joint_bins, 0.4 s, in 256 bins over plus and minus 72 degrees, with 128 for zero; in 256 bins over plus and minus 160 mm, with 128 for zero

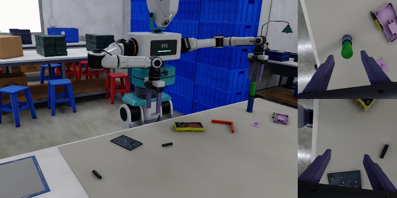R joints 83 56 -91 132 -98 87 -14, 330 -201 917, 0 0 -100, 100 0 0, 78. L joints 119 84 -113 74 -89 96 -101, 386 621 1009, 0 0 -100, 100 0 0, 64. Torso joints 393. Base. Camera 1413 -984 1401, -78 54 -31, 56 83 3

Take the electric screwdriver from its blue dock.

128 128 128 128 128 128 128 155 120 129 125 130 130 118 128 127 128 128 128 128
